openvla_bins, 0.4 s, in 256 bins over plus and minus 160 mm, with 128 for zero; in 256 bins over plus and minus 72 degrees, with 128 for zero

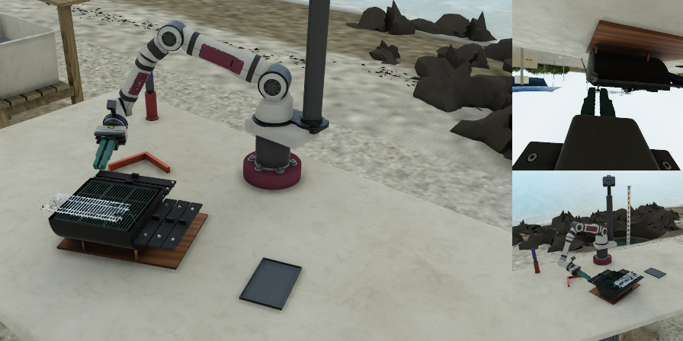R -411 -16 1518, -7 70 -71, 100 5 -6, 7. Camera 839, 1 -87 -49

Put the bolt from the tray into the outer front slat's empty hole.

126 130 130 126 128 128 23
